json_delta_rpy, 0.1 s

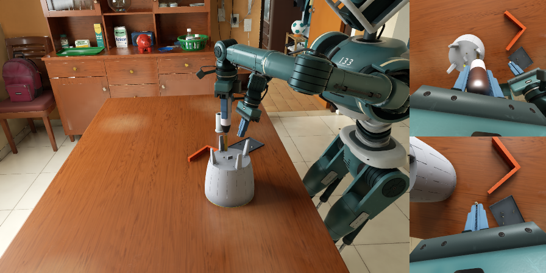R 426 -74 133, 28 12 -95, 35 -94 -2, 2. L 501 70 294, 0 0 -100, -38 -93 0, 36. Base. Camera 595 1004 716, -2 -88 -48, -100 3 -3

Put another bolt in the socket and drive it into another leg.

{"right": {"position": {"x": 2.6, "y": 9.0, "z": 6.5}, "rotation": {"roll": 1.8, "pitch": -4.1, "yaw": 4.5}, "grip": 0.00}, "left": {"grip": 0.00}}
